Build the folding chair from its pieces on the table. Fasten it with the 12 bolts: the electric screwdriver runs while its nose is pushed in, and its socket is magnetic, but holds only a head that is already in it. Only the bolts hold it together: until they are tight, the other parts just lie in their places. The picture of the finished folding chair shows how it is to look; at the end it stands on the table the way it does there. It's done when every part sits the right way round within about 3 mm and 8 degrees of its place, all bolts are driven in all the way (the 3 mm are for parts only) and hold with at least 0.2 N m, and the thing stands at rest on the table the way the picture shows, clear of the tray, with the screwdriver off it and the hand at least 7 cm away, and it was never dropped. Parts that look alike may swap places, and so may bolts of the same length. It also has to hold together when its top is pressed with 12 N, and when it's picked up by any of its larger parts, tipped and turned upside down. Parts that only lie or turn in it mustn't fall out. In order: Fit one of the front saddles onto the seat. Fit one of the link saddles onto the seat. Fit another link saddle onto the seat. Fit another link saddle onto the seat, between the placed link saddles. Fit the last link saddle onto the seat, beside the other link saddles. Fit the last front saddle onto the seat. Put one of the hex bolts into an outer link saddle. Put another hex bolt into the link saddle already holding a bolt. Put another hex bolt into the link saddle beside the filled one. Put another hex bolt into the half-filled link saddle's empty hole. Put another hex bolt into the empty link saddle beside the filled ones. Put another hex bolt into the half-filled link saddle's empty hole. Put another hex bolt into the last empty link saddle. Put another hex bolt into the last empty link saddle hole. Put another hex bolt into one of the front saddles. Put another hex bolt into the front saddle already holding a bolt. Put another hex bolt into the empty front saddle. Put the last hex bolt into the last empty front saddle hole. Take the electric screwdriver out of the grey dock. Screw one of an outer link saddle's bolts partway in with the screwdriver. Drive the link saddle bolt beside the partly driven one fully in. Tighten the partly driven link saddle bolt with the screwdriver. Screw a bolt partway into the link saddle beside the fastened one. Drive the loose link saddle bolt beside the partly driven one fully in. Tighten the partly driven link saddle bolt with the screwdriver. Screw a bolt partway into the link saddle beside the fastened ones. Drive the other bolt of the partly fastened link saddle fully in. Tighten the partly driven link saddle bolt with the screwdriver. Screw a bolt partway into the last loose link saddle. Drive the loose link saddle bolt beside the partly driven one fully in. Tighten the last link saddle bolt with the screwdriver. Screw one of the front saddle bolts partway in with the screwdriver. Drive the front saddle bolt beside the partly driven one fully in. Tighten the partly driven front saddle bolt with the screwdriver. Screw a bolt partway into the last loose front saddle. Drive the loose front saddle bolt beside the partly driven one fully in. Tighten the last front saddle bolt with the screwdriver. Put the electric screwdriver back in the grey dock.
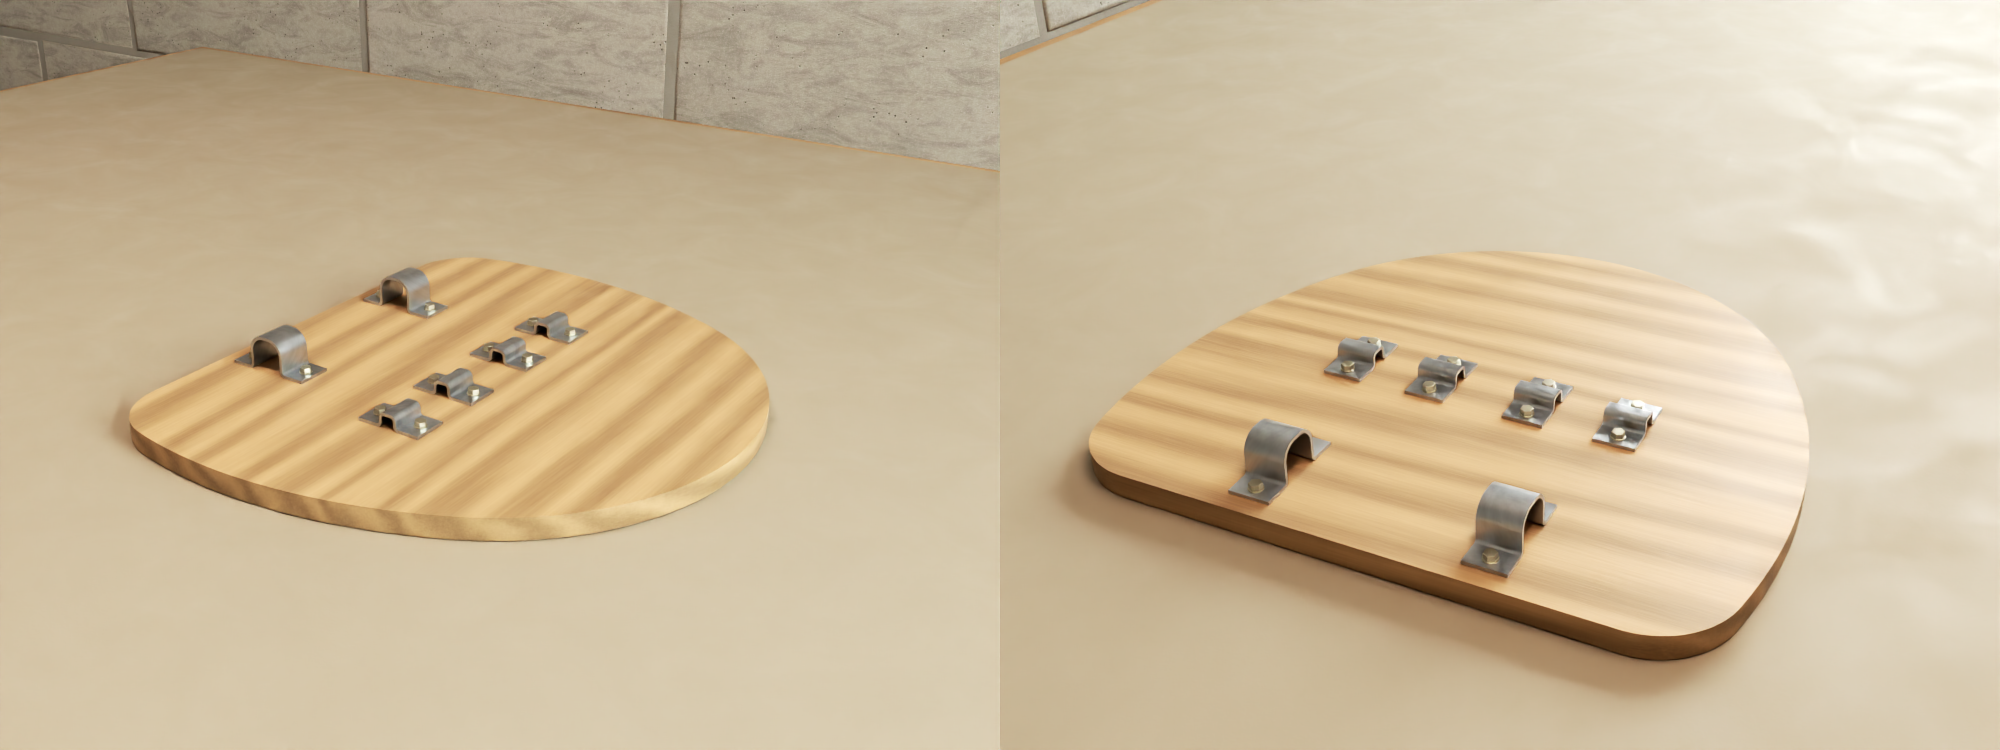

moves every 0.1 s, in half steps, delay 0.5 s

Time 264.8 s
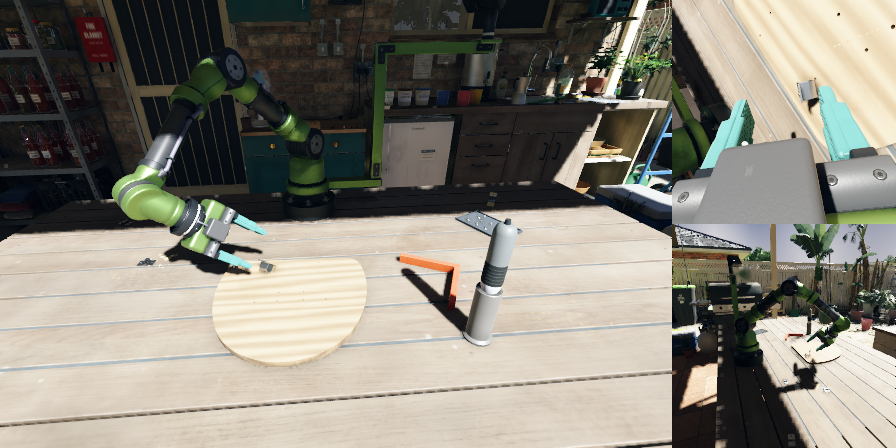C527 R456584386562567540465570437063e441503425

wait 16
R500504500500500500496
R499512502500498500500
R499524504
R500534506500498500496
R502536510500498500500
R504530511500498500496
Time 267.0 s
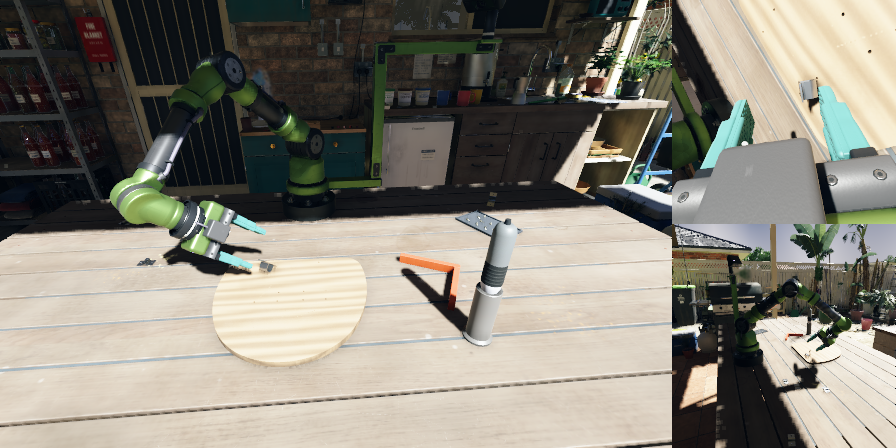C527 R456585386562567541466570437063e441504424

R504520511
R503512508500500500496
R503504505
R502502501500500500496
hold
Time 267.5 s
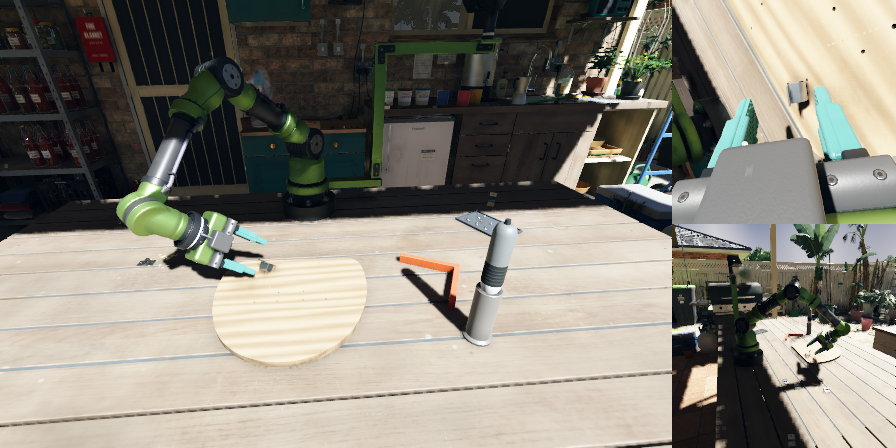C527 R456592388562566542468570437051e440507422

R500500500500500500496
hold
R500500500500500500496
hold
R500500500500500500496
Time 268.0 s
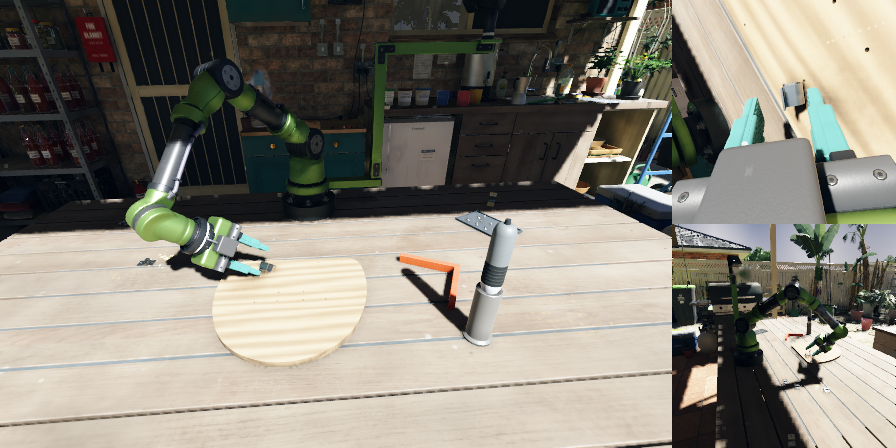C527 R457594389562566542468570437043e440507422

hold
R500500500500500500496
hold
R500500500500500500496
hold
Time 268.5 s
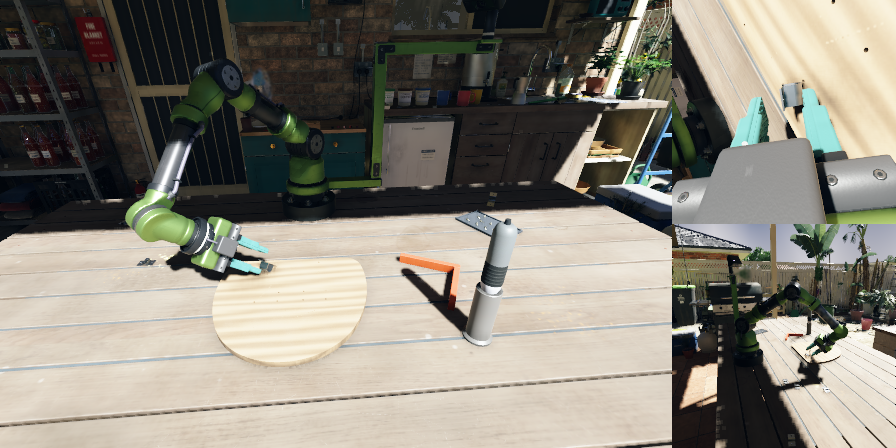C527 R457594390562566542468570437031e440507422

R500500500500500500496
hold
R500500500500500500496
hold
R500500500500500500496
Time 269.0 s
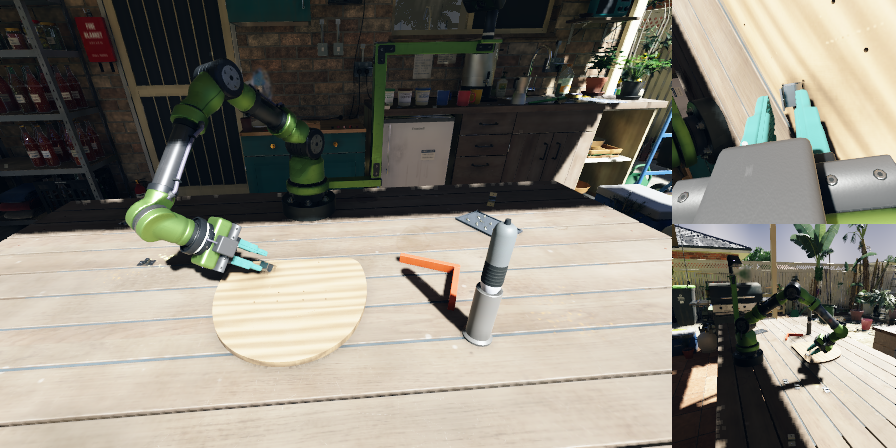C527 R457594390562566542468570437023e440507422

hold
R500500500500500500497
hold
R500500500500500500497
hold
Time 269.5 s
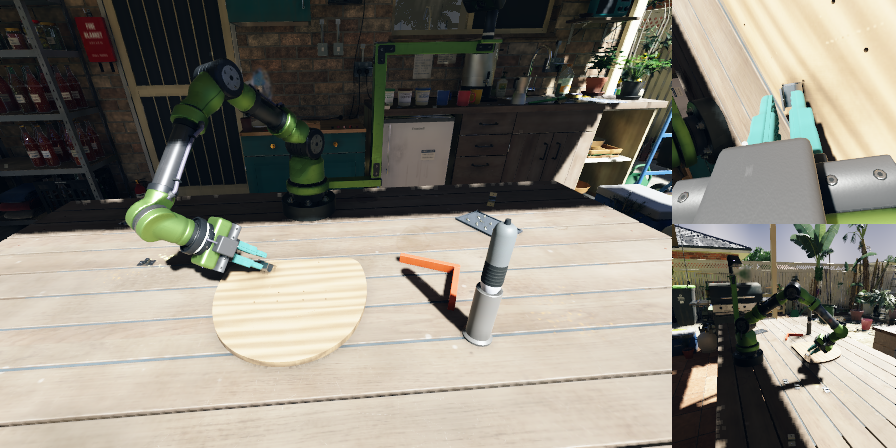C527 R457594390562566542468570437011e440507422

hold
hold
hold
R500500500500500500506
hold
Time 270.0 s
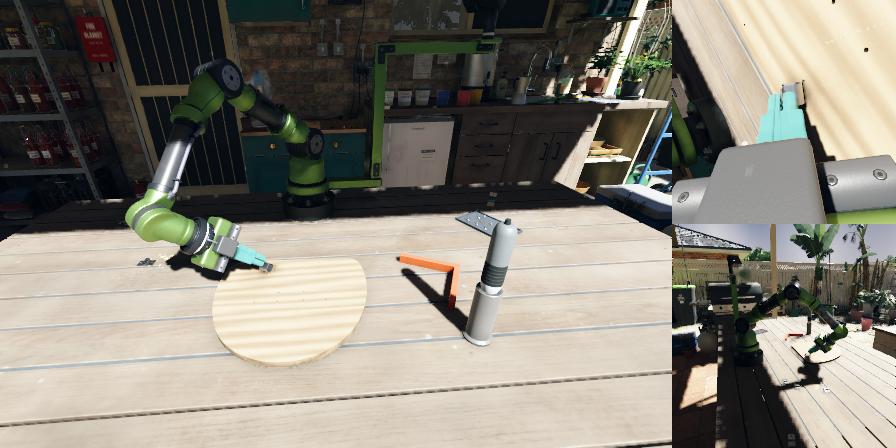C527 R457594390562566542468570437001e440507422

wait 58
R500496500
R500492500500504503500
R500488500502514507500
R500486500504524511500
R497490500507536519500
R497494500510546525500
R497498500514552526500
R496502499517556526500
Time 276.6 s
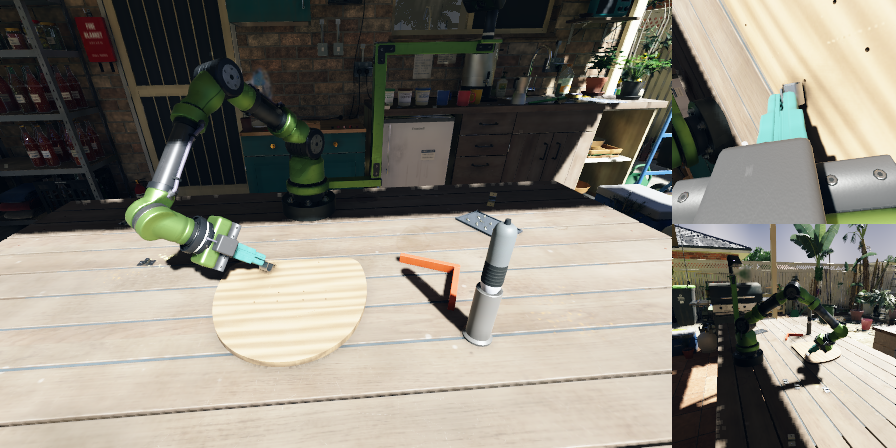C527 R457593390562567540463570439002e441505424

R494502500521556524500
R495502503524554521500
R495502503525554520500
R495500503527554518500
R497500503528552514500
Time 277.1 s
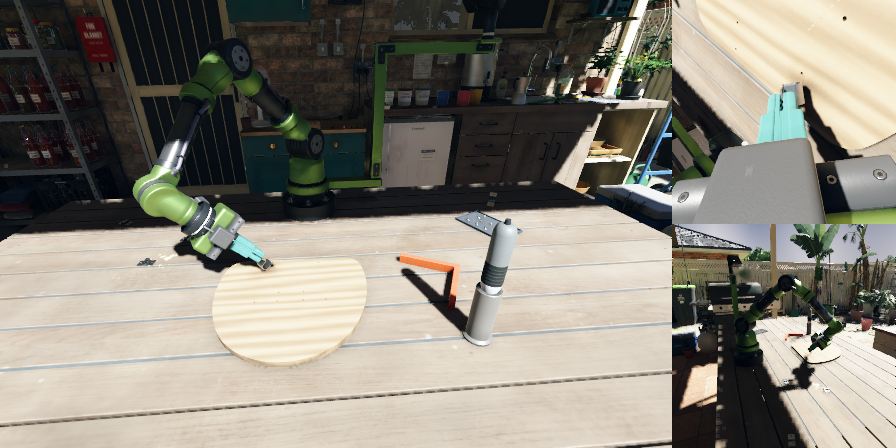C527 R456591390560577522429563469002e447495429

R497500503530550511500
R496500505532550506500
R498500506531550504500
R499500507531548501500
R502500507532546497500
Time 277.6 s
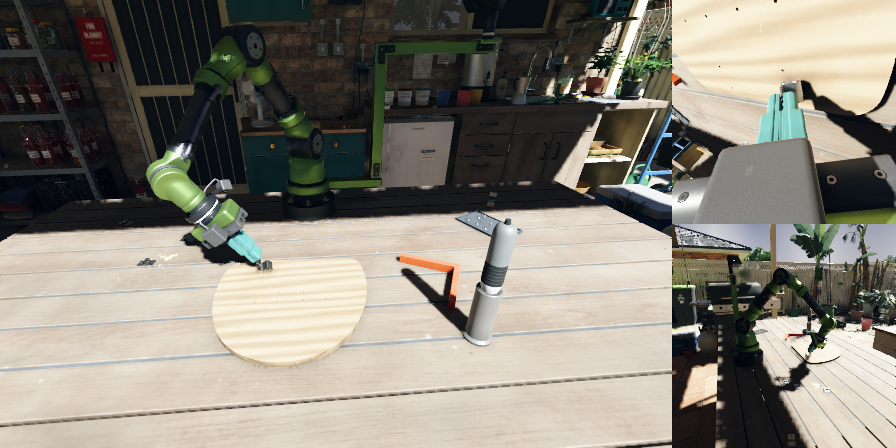C527 R455592390554583512417551523002e454490432

R503500505531546492500
R500498506529546491500
R499496504528546487500
R500496503526546483500
R502496501524544481500
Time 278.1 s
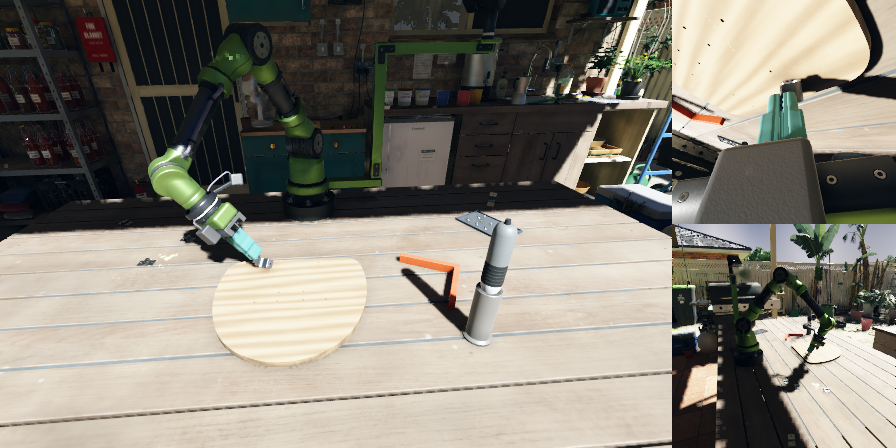C527 R455591392557582511434536566001e455491430

R502496501521544479500
R502496501518544476500
R500496500514542475500
R500494500510542474500
R500494497507542471500e479510500
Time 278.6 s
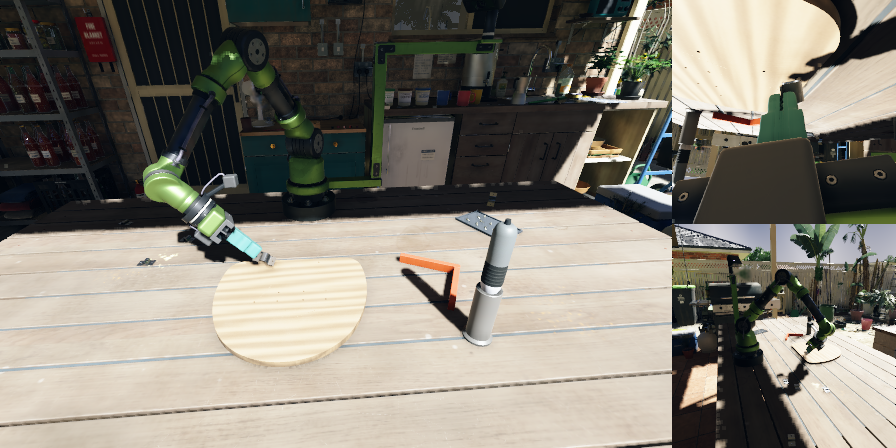C527 R455591393570572505473520594001e452494428

R500496497504540471500
R498498499503538473500
R497504500499532477500
R498514499497526482500
R498524499498516490500
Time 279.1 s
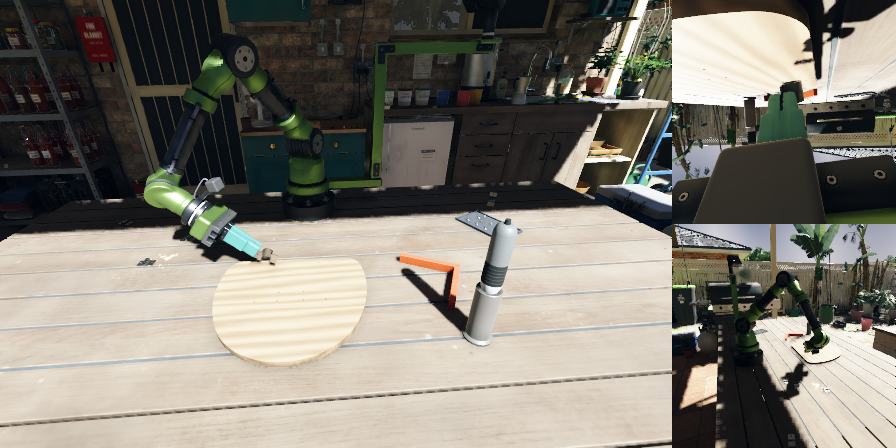C527 R455590393582555483516507599001e446496428

R499530502498506496500
R500524500498502499500
R500516500
R500508500
hold
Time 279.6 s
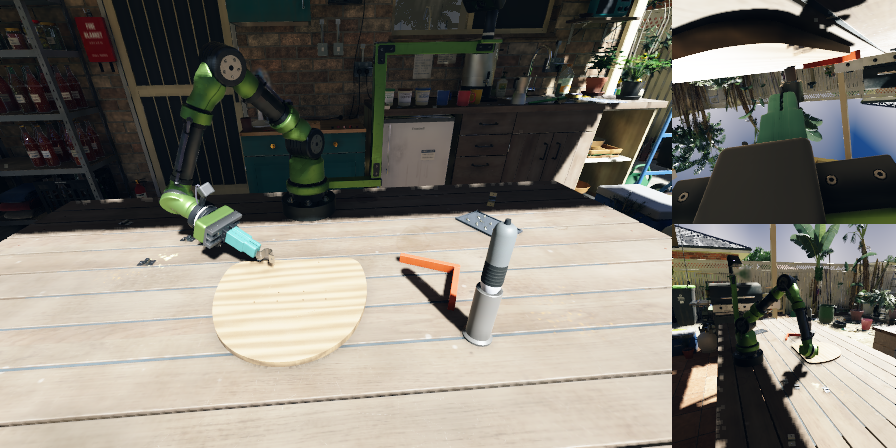C527 R455592392583537458545500589001e439501428

hold
hold
hold
R500500500500500500508
R500502500
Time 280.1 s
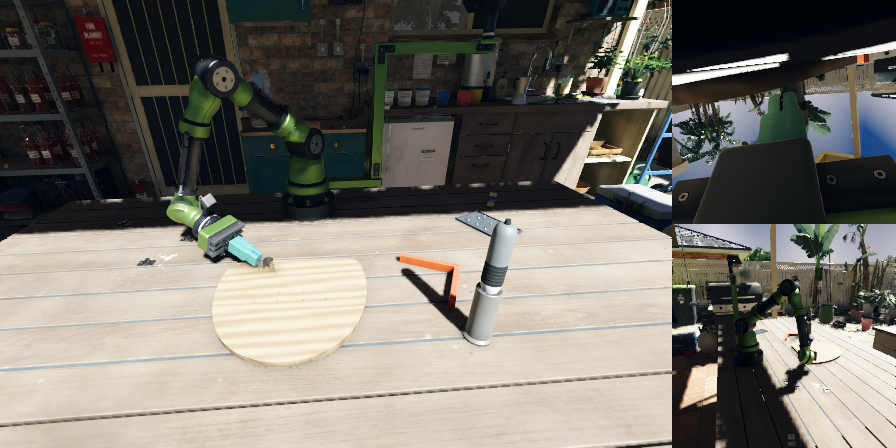C527 R455596392583536457546501589001e437504427

R500504500
R500508500
R500510500
R500510500
R500498500
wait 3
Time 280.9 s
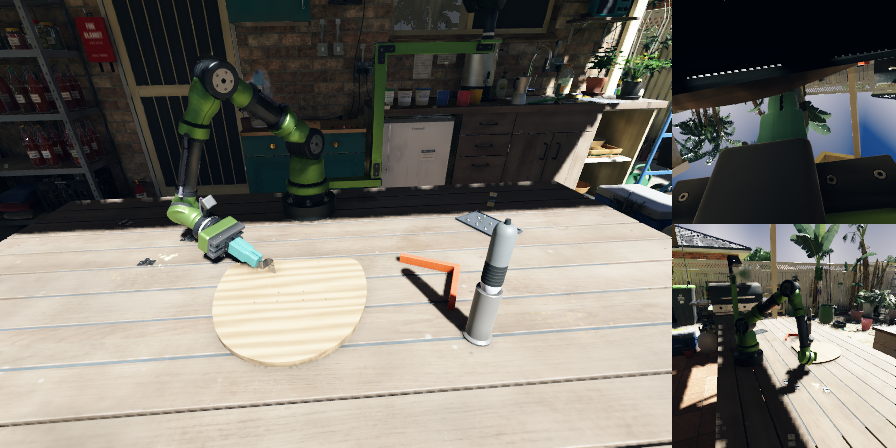C527 R455597392583535456546501589002e437505426

hold
hold
R500500500500500500514
R500500500500500500511
hold
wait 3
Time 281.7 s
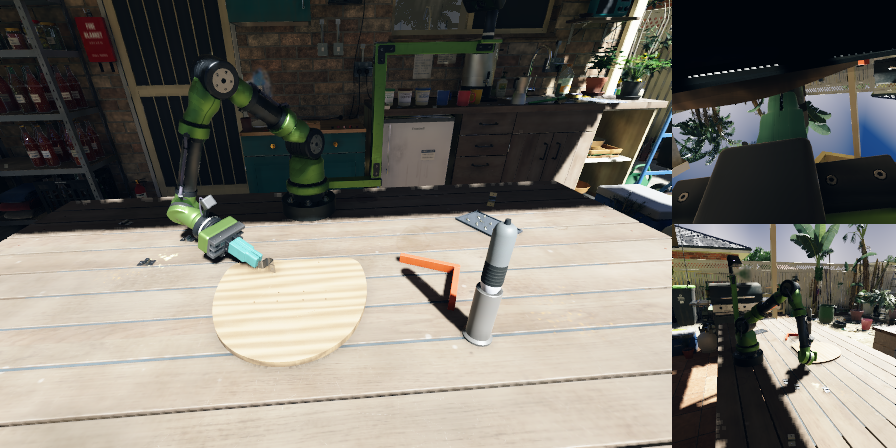C527 R455597392583536457546501589002e437505426

hold
hold
hold
hold
hold
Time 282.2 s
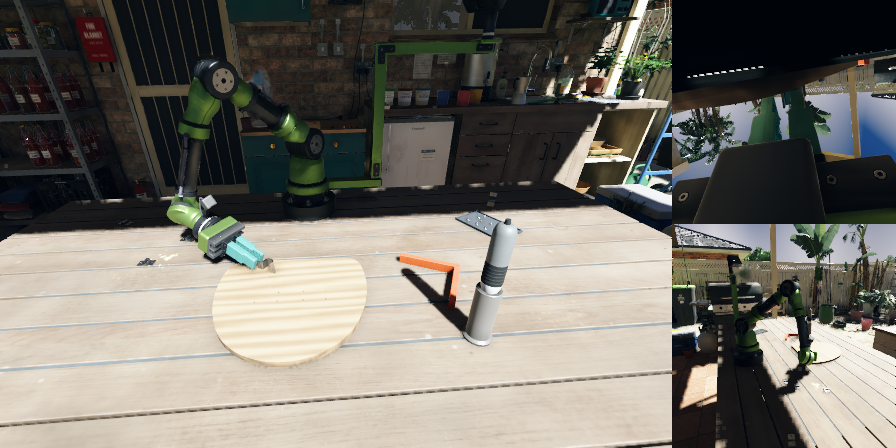C527 R455597392583536457546501589013e437505426

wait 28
R500498500
R500492500
R502486501
R502480501
R502476501500492500500
R503476503502484501540
R506484505502470501540
R511490509500458503540
R514496512500448506540
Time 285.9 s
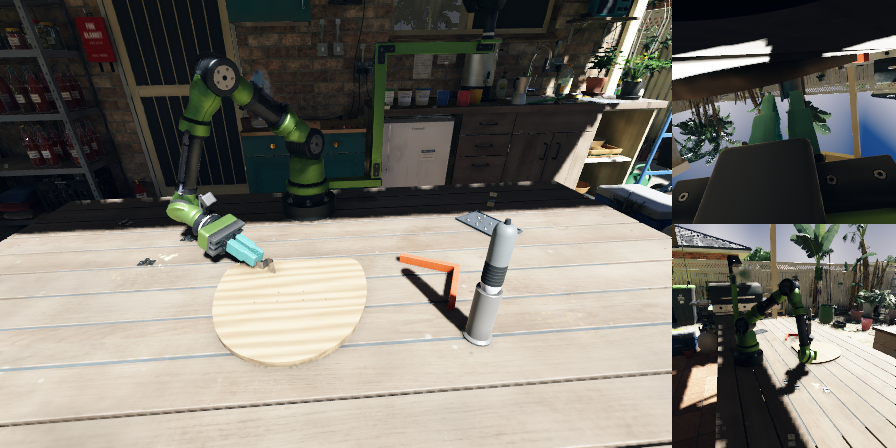C527 R455594393583536457546501589013e438503428

R515500513502442507540
R514502515501438508540
R511504515499438513540
R509504514497440516539
R507504514494442519500
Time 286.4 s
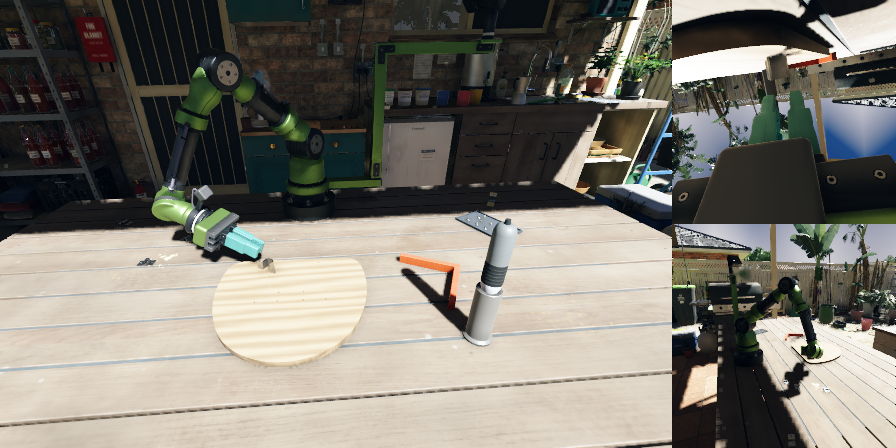C527 R457590394591539484517501599013e440502427

R504504511490446523500
R502506507483450528500
R502506504478454531500
R500508503474460536500
R498508499467464538500
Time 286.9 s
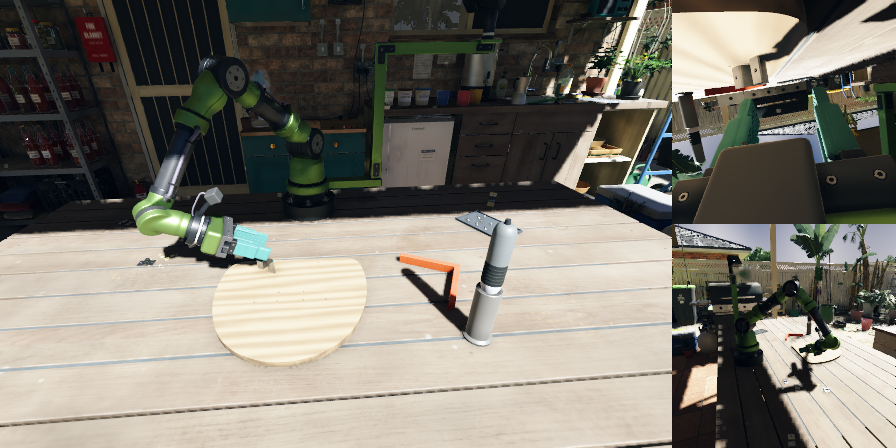C527 R460591398580550533462501592063e445504421

R498508496463466536500
R500506494458472535500
R499504492455476535500
R499502489453482536500
R498502487450488533500
